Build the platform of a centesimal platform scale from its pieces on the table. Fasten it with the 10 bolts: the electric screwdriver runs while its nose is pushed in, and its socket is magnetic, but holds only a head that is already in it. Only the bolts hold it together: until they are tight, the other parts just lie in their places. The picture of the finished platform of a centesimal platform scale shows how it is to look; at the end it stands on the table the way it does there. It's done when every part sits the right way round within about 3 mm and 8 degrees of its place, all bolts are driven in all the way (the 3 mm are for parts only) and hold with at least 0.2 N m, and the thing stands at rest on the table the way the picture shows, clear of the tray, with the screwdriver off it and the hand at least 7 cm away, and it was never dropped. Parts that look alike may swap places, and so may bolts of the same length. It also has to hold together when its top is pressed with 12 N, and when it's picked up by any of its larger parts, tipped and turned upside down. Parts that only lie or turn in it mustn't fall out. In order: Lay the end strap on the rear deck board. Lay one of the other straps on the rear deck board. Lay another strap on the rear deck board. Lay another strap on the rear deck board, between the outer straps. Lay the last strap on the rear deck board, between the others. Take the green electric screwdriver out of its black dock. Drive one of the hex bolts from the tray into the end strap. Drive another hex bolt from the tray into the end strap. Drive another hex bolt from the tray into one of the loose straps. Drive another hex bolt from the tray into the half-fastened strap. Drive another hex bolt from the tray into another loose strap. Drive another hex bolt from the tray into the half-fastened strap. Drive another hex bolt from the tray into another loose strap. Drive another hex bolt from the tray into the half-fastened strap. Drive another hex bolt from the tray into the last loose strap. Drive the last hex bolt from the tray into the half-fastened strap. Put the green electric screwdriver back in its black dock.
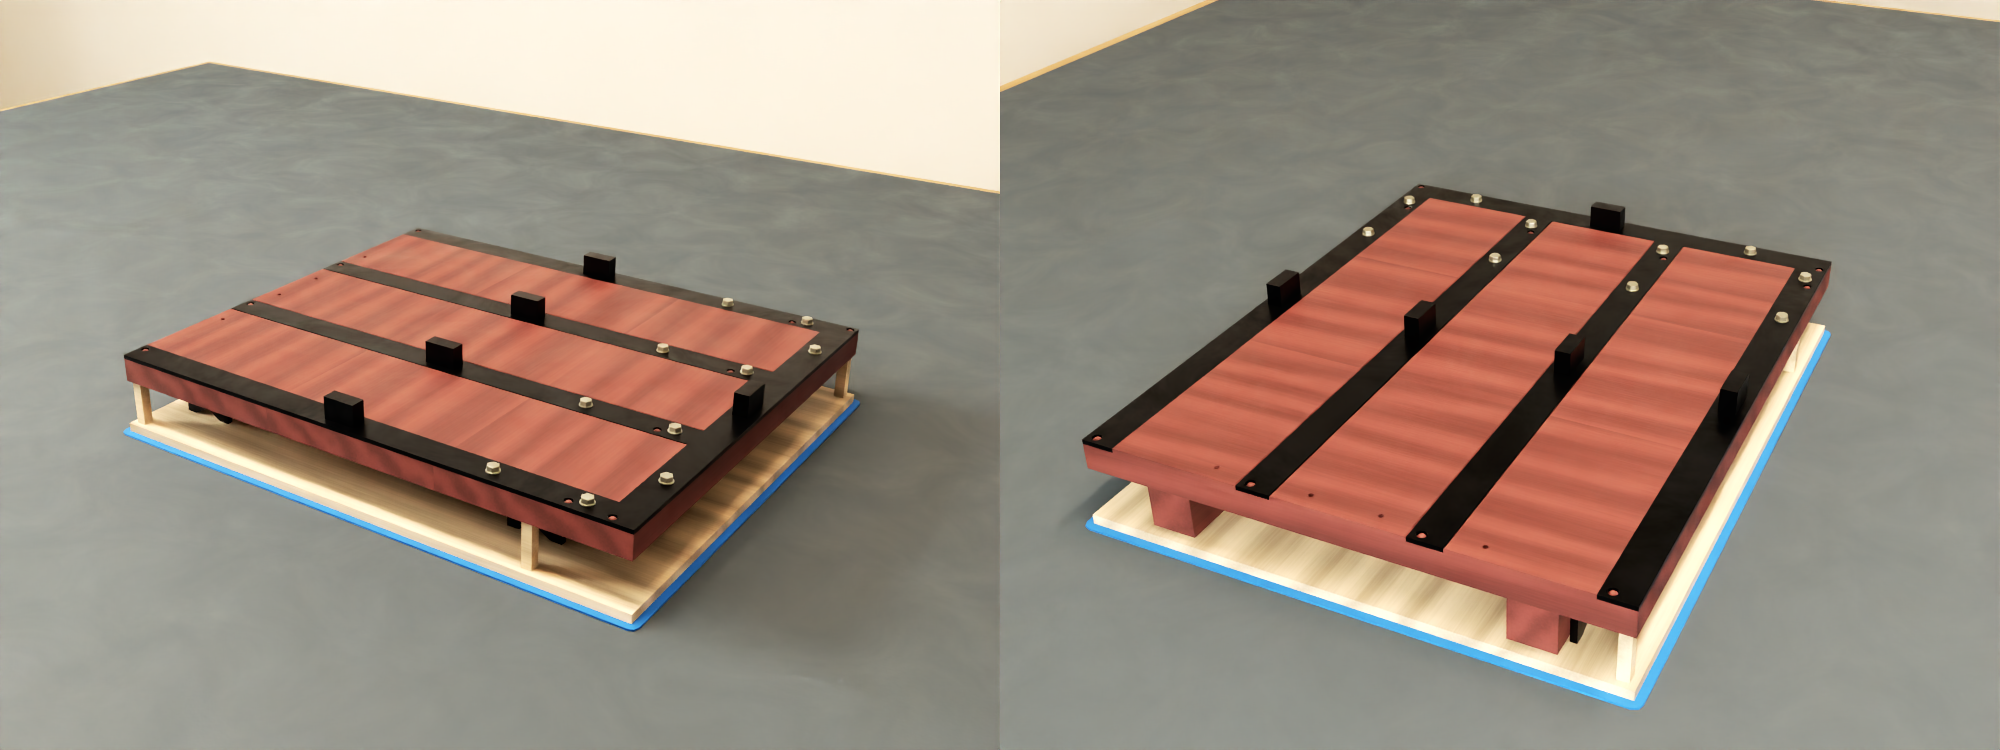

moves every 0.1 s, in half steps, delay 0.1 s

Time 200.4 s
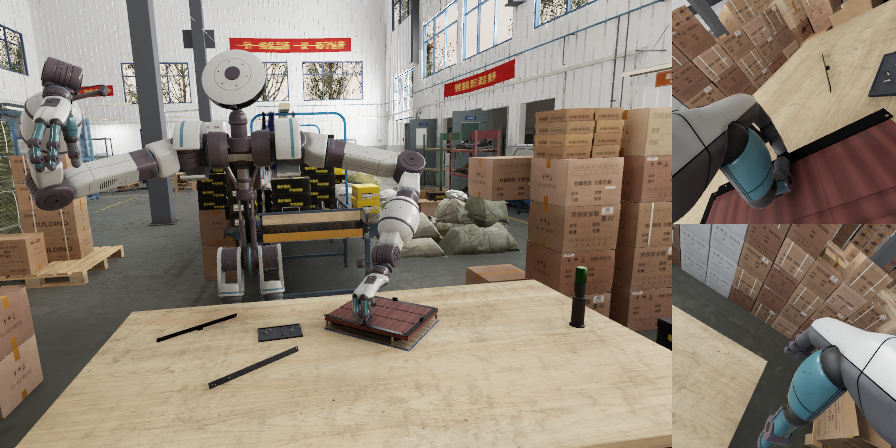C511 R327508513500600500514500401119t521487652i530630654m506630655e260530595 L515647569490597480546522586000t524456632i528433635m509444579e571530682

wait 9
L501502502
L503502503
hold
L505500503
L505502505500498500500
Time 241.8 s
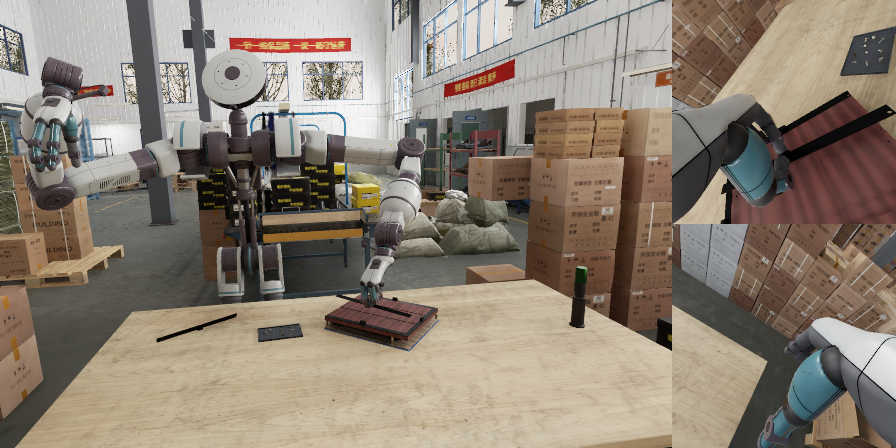C511 R327508513500600500514500401119t521487652i530630654m506630655e260530595 L526638586506600503549494587000t524454633i528432635m509444579e573516691

L502516501
hold
hold
hold
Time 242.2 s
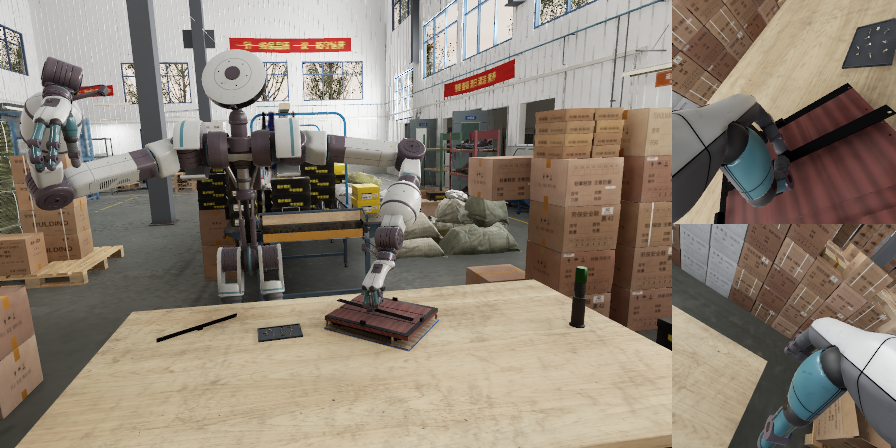C511 R327508513500600500514500401119t521487652i530630654m506630655e260530595 L527642587507600503547494588000t524454633i528432635m509444579e573517690

hold
L500500500
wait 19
Li501508495
hold
hold
hold
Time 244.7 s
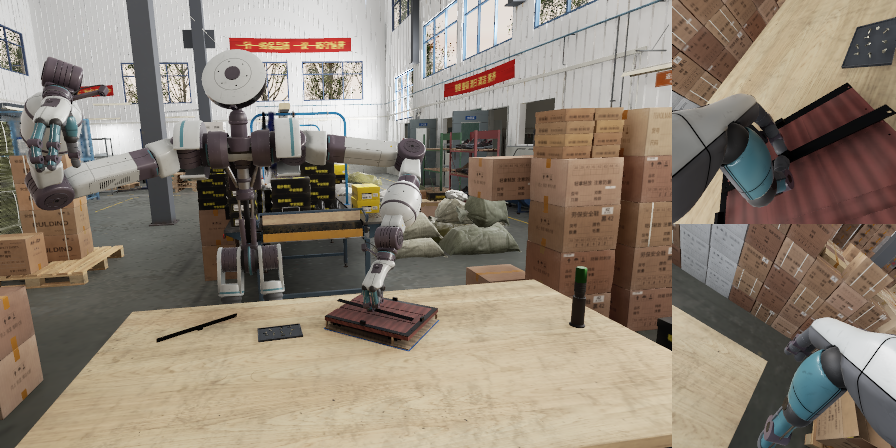C511 R327508513500600500514500401119t521487652i530630654m506630655e260530595 L527642587507600503547494588000t524454633i528432635m509444579e573517690

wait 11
L500500500
L502508499499498496500
L504514499497498495500
L502516499497500495500
L502516499
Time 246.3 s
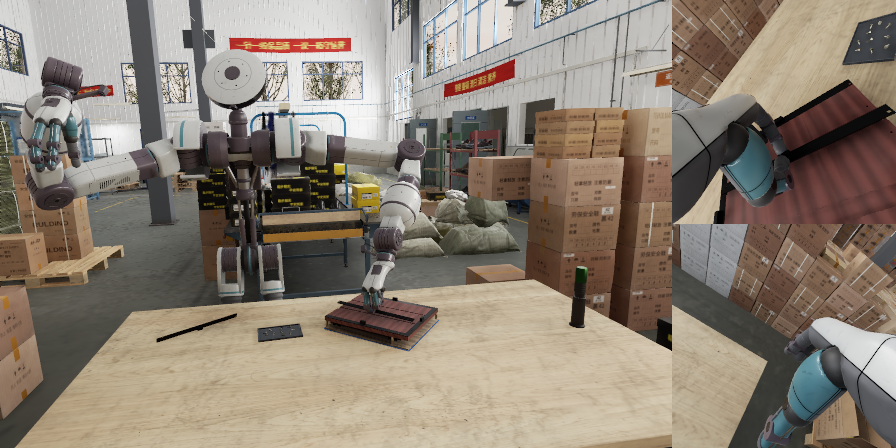C511 R327508513500600500514500401119t521487652i530630654m506630655e260530595 L528643587509600502546494589000t524454633i528432635m509444579e573518690

L500514500499500498500
L500512500t502492497
hold
L500502500
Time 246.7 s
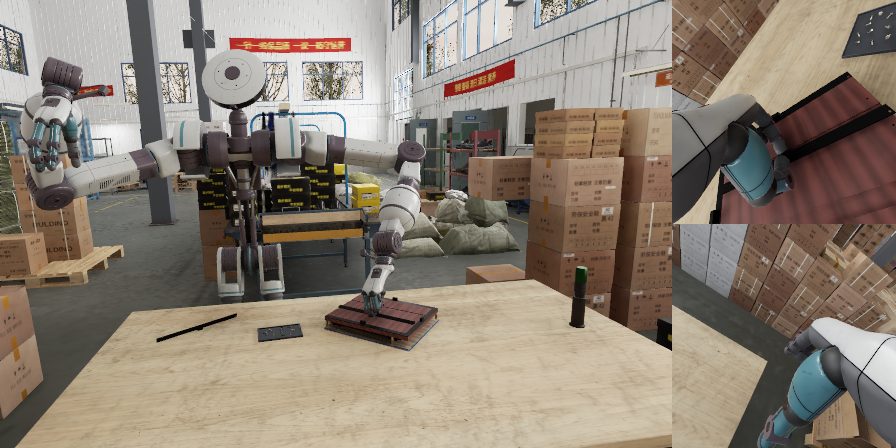C511 R327508513500600500514500401119t521487652i530630654m506630655e260530595 L528647587511599502546494589000t524454633i528432635m509444579e573520689

hold
hold
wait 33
L499500496
L497502495
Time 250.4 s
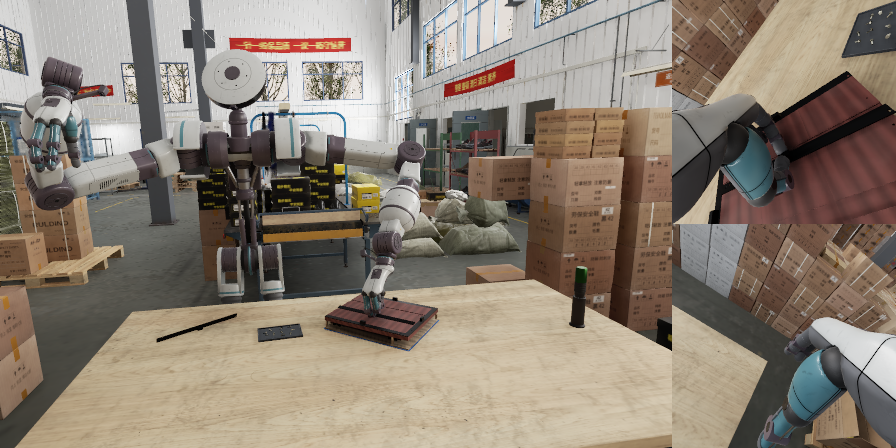C511 R327508513500600500514500401119t521487652i530630654m506630655e260530595 L528647586511599502546494589000t525454633i528432635m509444579e573520689

L497502495500498500500
L497500495
L497500495
L497500495
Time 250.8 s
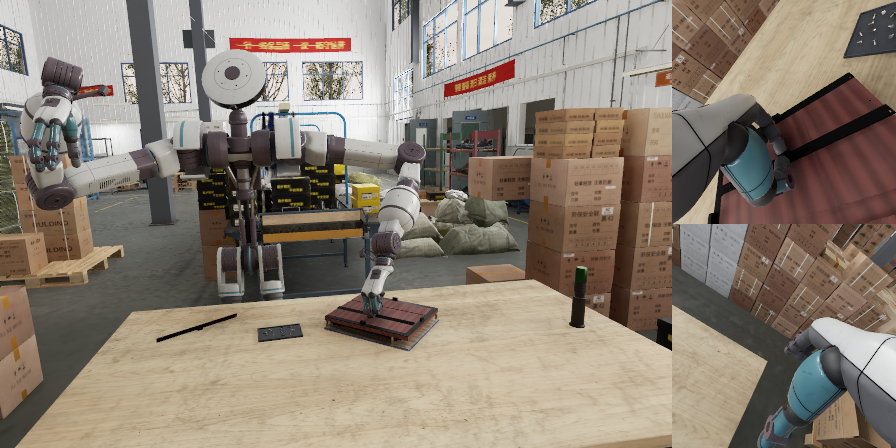C511 R327508513500600500514500401119t521487652i530630654m506630655e260530595 L527647586511599502545493589000t525455633i528432635m509444579e573521688

L498500492i501507496
L500500492
L502500493t502491496
L504500493498500501500
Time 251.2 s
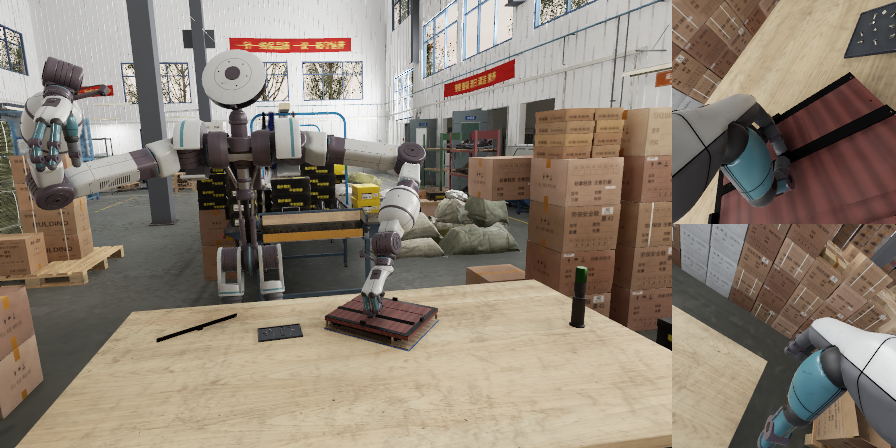C511 R327508513500600499514499401119t521487652i530630654m506630655e260530595 L527647585511599502545493589000t525455633i528432635m509444579e572521688

L505502495493500504500
L501502498488500509500
L502500499484500510500
L502500501484500510500
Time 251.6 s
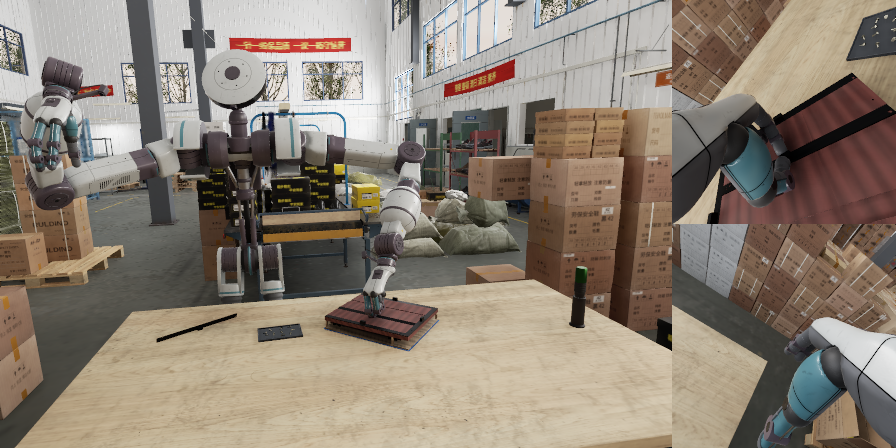C511 R327508513500600499514499401119t521487652i530630654m506630655e260530595 L528647585507600496545501589000t525455633i528433635m509444579e573520689

L502502501486500508500t502490495
L500504500491500506500
L498502501495500503500
Lt500490495i501508496
